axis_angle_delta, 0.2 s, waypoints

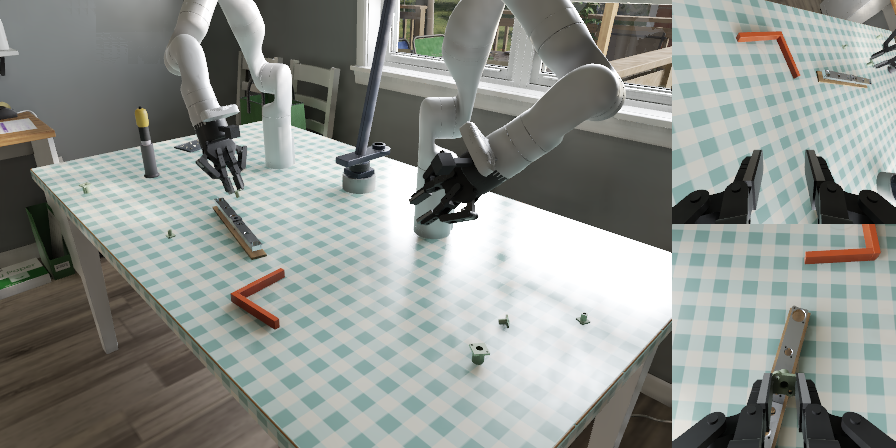R 440 35 905, -4 48 -87, 100 6 -2, 19. L 334 521 975, 30 -66 -69, -33 -75 58, 35. Camera 981 1032 1339, -59 -68 -44, -76 65 -1

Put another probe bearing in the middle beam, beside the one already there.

right position: -1.2 -1.7 -5.2; rotation: -0.75 -0.13 -0.65 14.9; gripper: 0.0
left position: -3.6 6.4 -2.0; rotation: 0.82 -0.10 -0.56 22.2
